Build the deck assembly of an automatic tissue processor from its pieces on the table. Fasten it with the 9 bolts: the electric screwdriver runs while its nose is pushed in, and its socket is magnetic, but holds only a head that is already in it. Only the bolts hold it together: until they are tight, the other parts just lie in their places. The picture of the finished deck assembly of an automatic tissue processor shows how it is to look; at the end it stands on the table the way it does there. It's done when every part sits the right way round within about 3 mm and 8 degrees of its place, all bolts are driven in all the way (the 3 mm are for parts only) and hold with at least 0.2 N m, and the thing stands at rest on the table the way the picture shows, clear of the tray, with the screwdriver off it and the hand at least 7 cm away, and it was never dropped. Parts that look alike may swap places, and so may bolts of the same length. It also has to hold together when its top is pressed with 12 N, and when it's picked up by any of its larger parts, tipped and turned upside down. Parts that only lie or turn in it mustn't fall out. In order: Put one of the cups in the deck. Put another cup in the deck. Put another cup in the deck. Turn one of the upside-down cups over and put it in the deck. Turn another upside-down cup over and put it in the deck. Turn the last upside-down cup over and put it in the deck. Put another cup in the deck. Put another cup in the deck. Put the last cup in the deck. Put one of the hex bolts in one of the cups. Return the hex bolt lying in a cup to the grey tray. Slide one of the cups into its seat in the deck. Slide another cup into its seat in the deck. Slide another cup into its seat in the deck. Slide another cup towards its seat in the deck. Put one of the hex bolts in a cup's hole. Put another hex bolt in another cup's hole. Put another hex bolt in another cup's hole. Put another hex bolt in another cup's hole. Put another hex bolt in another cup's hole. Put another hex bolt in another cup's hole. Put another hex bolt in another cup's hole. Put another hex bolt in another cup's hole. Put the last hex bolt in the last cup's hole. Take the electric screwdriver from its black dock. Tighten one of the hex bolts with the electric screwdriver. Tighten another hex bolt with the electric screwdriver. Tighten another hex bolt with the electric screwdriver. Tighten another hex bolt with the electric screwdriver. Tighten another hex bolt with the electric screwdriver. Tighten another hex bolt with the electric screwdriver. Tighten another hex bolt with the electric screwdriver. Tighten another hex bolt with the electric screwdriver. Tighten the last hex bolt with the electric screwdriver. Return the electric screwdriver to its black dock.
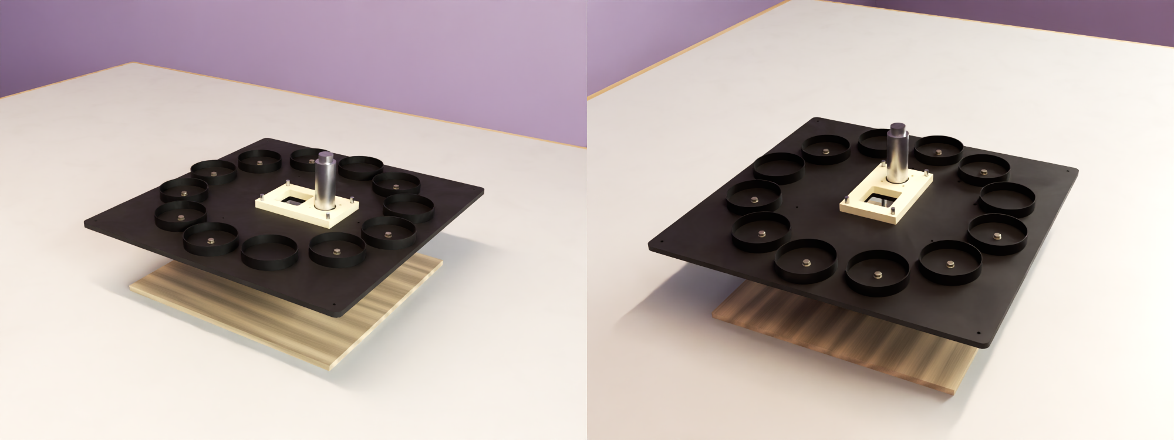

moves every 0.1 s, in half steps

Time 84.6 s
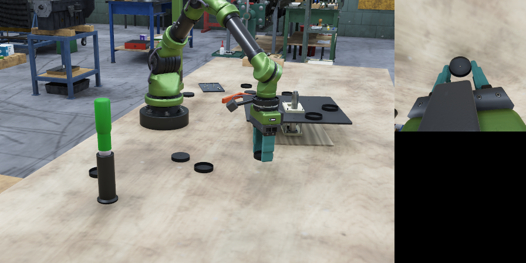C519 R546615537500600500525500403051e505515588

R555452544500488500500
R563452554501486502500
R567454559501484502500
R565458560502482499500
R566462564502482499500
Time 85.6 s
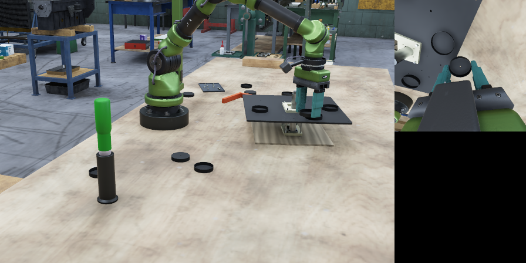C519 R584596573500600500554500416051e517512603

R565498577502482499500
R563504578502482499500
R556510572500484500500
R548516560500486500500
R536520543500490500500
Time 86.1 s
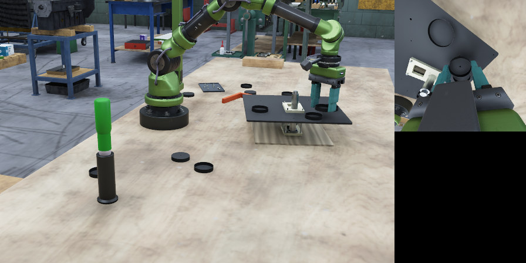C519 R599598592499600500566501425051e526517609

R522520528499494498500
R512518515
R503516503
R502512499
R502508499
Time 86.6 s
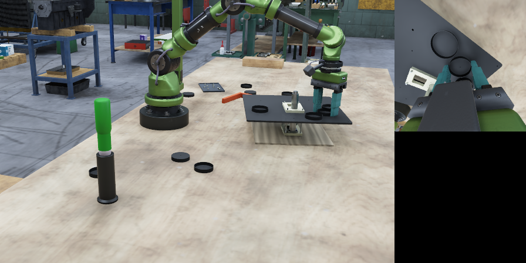C519 R601602594500600500568500426051e529520610

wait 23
R499502498
R501502496
R501500496
R501500496
hold
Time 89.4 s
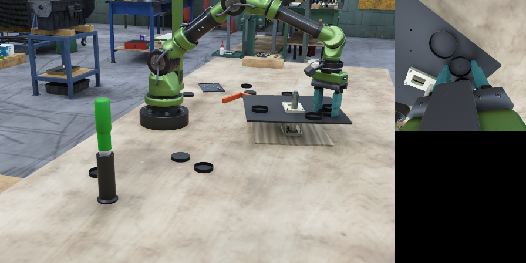C519 R602602594500600500568500426051e529520610

hold
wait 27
R499500498500500500514
R499500498500500500512
R500500500
hold
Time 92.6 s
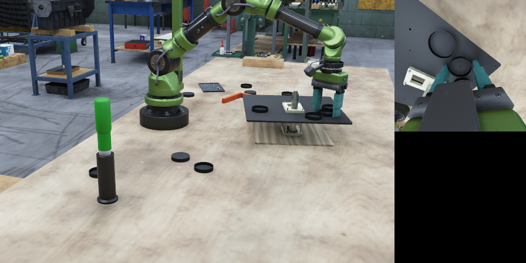C519 R602602593500600500568500426059e529521610

hold
hold
hold
R500498500
R502494499
R502486499
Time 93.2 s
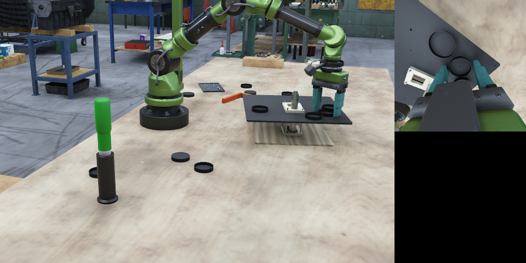C519 R602602593500600500568500426063e529520610

R500480500
R501476508500498500500
R500472519500494500505
R498474539500488500500
R497478560501482502500
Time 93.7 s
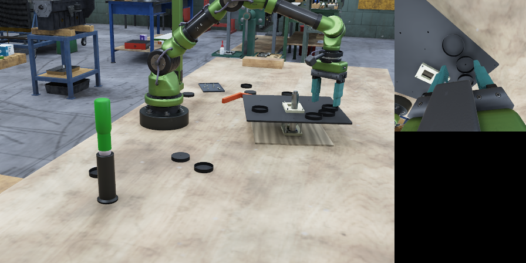C519 R602595600500600500572500431063e528518612

R496482582500478500500
R497490596500474500500
R497494602500472500500
R493500604500470500500
R491504604500470500500
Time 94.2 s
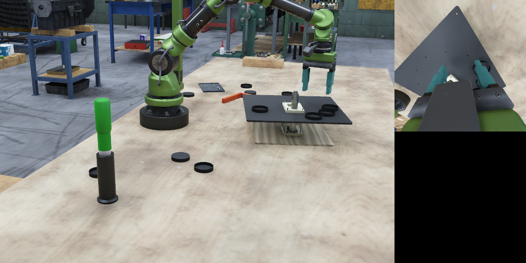C519 R601593627500600500588500452068e526513621

R490508605500472500500
R490512605500472500500
R491516603500472500500
R490520601501472502500
R488522599500472500500
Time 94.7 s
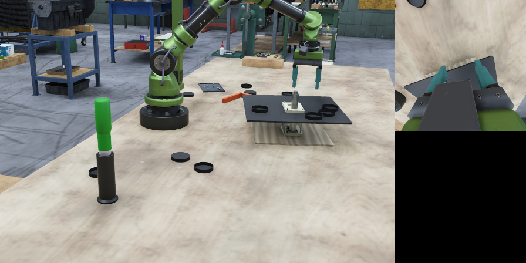C519 R598597655500600500598500478068e528514631

R486524600502472499500
R485528598502472499500
R483534597500472500500
R480536596500472500500
R479540592500474500500
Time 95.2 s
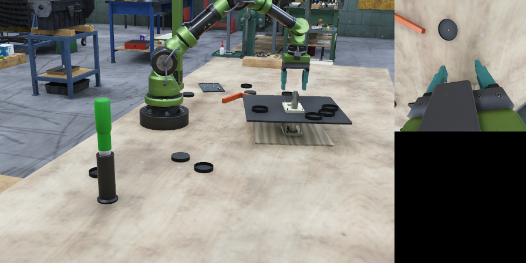C519 R594605680500600500600500502068e532519642

R480542589500476500500
R482542576502478499500
R485540560502482499500
R488532540500488500500
R493522522500494500500
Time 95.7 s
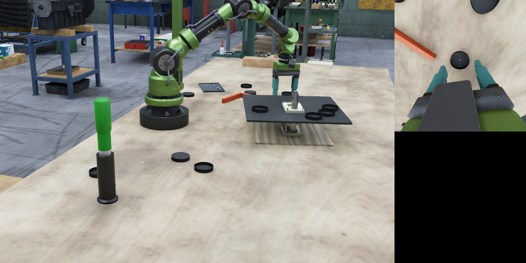C519 R589616699500600500598500521068e535526652

R497512510
hold
hold
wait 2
R499500498500498500500
hold
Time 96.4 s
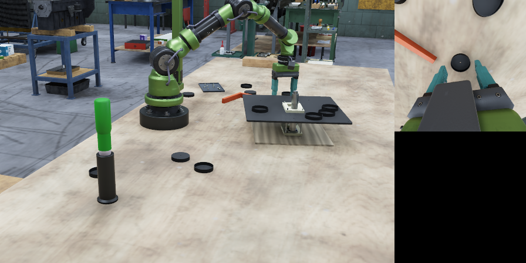C519 R589617699500600500598500522068e536527653

hold
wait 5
R500508500
R500518500
R499524498
R499522498
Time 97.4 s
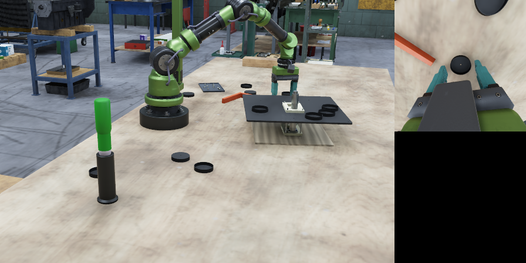C519 R588621699500600500597500522068e536528653

R500518500
R500512500
R500508500
hold
R500502500
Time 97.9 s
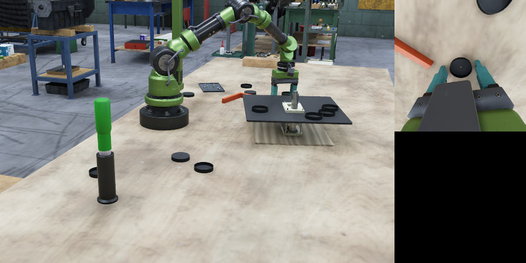C519 R588624699500600500598500522068e537530653

R502500499499500498460
R500500500500500500460
R500500500500500500460
hold
R500500500500500500460
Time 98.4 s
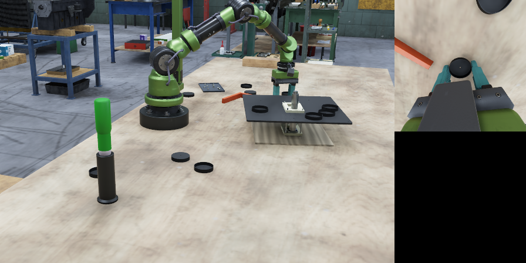C519 R589624699500600500598500522051e537530653

R500500500500500500490
R500500500500500500490
R500500500500500500490
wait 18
R500498500
R500494500
R500490500
R500486500
R501480496500502500500
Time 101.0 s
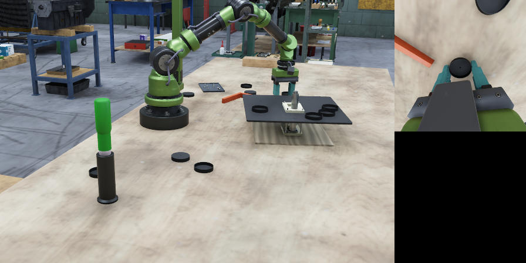C519 R589622699500600500598500522051e537529653

R504470486500504500500
R509462471500510500500
R515454457500516500500
R521448438500520500500
R527446419500524500500
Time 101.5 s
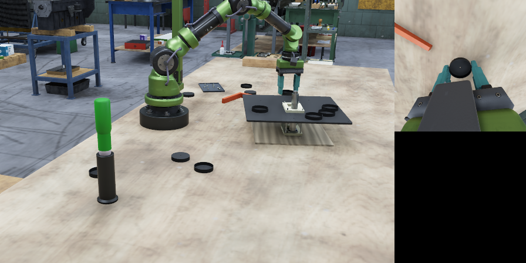C519 R591612691501600500599499513051e534522647

R528450410501528502500e489476451
R526454409501530502500
R527458406498530501500
R528468402498530501500
R526474398500532500500
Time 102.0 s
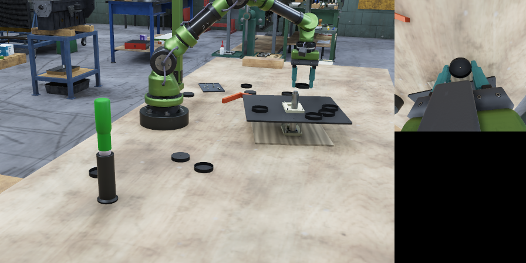C519 R599598663500600500598500483051e531517635

R524480397500532500500
R522488397500532500500
R521496395498532501500
R517506401498530501500
R512514411499528498500
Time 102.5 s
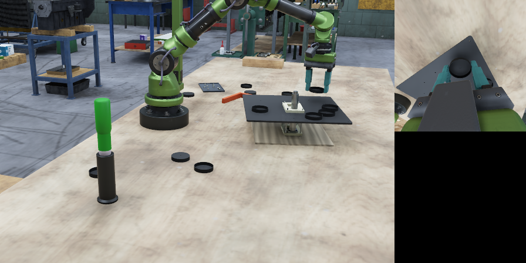C519 R605596635500600500589500454051e531517626

R509518429499522498500
R507520451500516500500
R504520473500510500500
R502520489
R503516497
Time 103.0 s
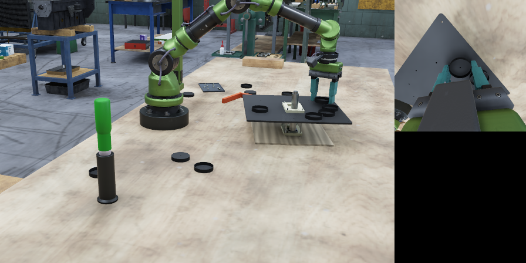C519 R606601623500600500582500442051e532520621

R502510499
hold
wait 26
R500500500500500500514
R500500500500500500512
hold
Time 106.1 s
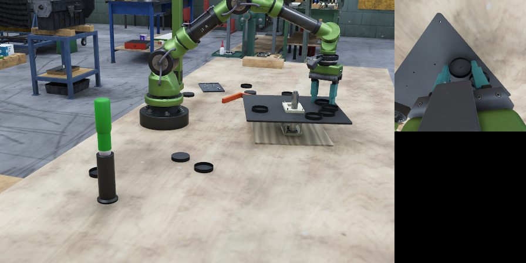C519 R607602623500600500582500442051e533520621

hold
hold
hold
hold
R500496500
R500490500
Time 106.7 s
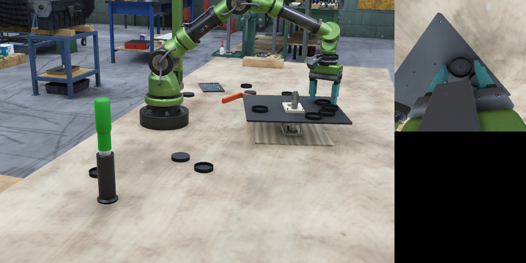C519 R607602623500600500582500442063e533520621

R500482500
R500476506
R501476516502498499500
R503482535504496499505
R505486558505496496500
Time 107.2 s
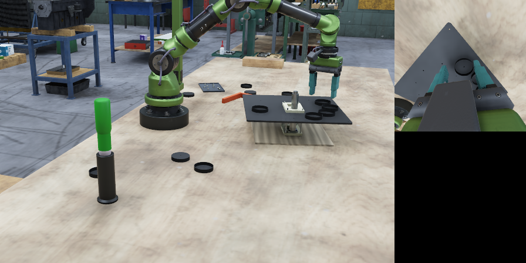C519 R607596629501600502583500444063e532519622

R508492578507494496500
R506502591509492495500
R503508601511492494500
R500508606511492494500
R499510608510490492500
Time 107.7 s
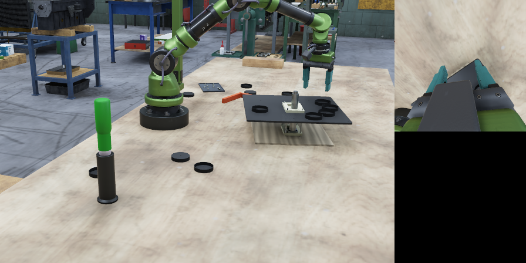C519 R608597655506599510587500450068e532518630

R498512606512492492500
R496514605511492494500
R493516602511492496500
R491516603511492494500
R490516601511492494500
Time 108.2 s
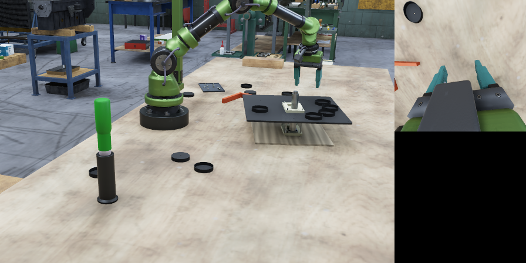C519 R607602684511597521590499457068e534521638

R488518601511490496500
R490520601511492494500
R489524599511492494500
R487528598513492495500
R485530598513492495500
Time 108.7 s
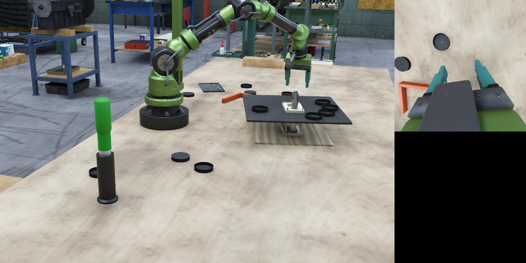C519 R603608712512594532593500464068e537527648

R483528599511492496500
R483526592509492497500
R485526573507494496500
R490522550505496496500
R495516529504498499500
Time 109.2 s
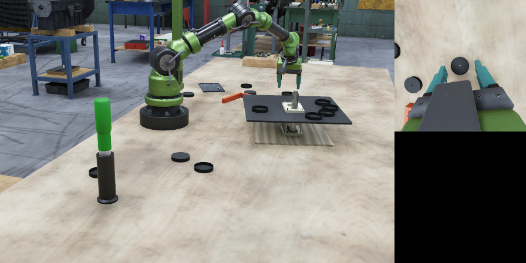C519 R599615732513591539595499470068e539536659

R499510515
R500504506502500499500
hold
hold
hold
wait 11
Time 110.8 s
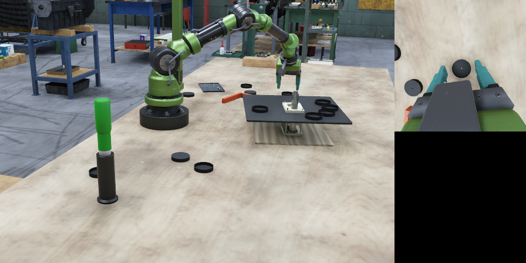C519 R599616733513591540595499470068e539537659

R500508500
R501518502
R501522502
R501520502
R500516500
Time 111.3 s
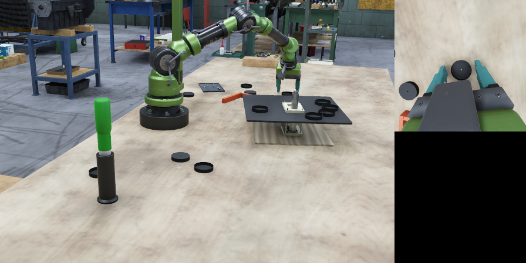C519 R600621733513591540595499470068e540539660

R499512498
R499508498
R502504499
R503502501
hold
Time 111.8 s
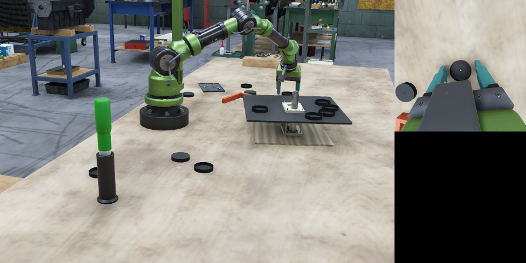C519 R600622733513591540595500470068e540540660

hold
R500500500500500500460
R500500500500500500460
R500500500500500500460
hold
R498500501500500500460
R500500500500500500490
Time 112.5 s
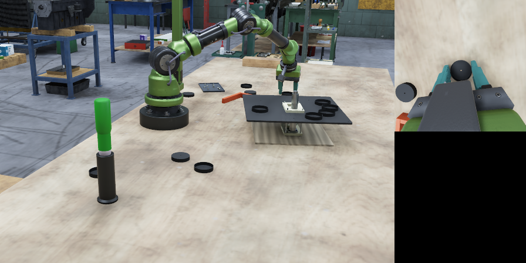C519 R600622733513591540595499470051e540540660

R500498500500500500490
R500500500500500500490
R500500500
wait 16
R500496500
R500492500
R500486500
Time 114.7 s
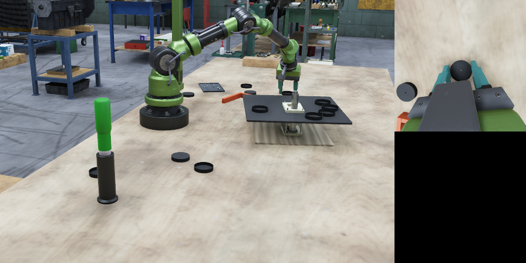C519 R600622733513591540595499470051e540540660

R499480498
R499476490500502500500
R497472473500506500500
R498466452500512500500
R496464432501516502500
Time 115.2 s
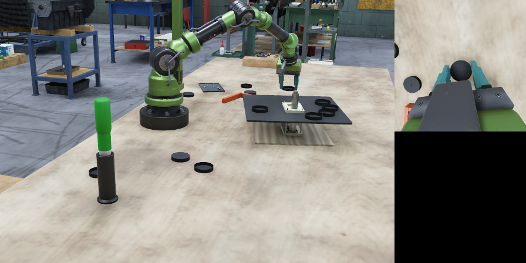C519 R599614727515591540594499465051e538532656

R494466413500518500500
R492468403498520501500
R493468401499522503500
R491468400501522502500
R488470398500522500500
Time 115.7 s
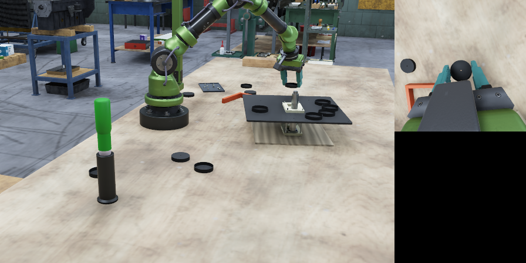C519 R597606704522591537586500449051e529516640

R486472399498524501500
R484478398498524501500
R481482396498524501500
R479484397501524502500
R480484399500524500500
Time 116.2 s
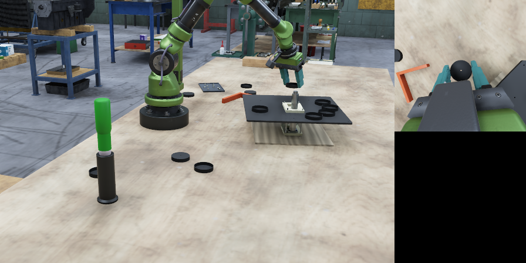C519 R592599673530590530571500429051e515504628

R478488400498524501500
R479492402498522501500
R481496409501522502500
R484502423500520500500
R487510445498514501500
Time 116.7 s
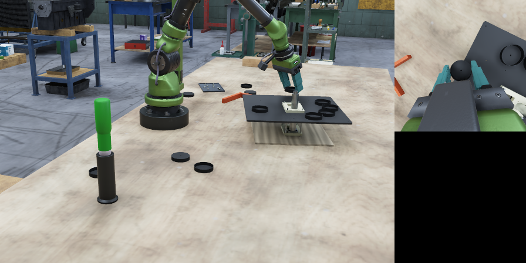C519 R587597648536590523554500416051e504499623

R490514465498508501500
R496516482
R500516494
R500512500
R501508502
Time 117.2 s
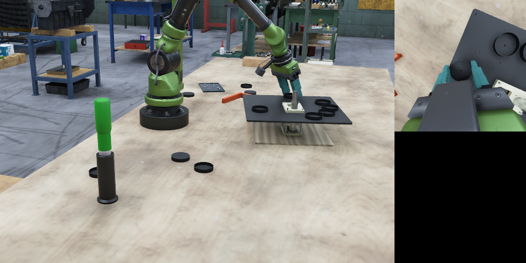C519 R585601643536591521551499414051e505500621

hold
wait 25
R500500500500500500515
R500500500500500500512
hold
hold
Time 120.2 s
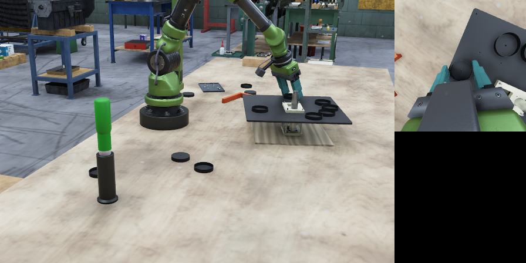C519 R585601643536591521551499414064e505500621

hold
hold
hold
R500496500
R500490500
R502482499
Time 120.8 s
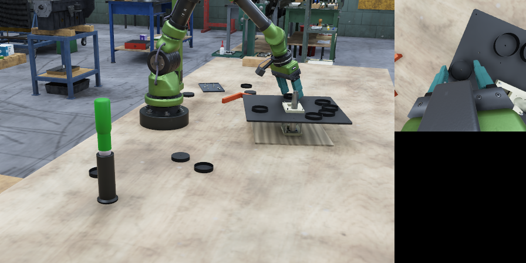C519 R585601643536591521551499414063e505499621

R499478504
R497478516502494499500
R496480533503488497505
R493486553502480495500
R488494576504472494500
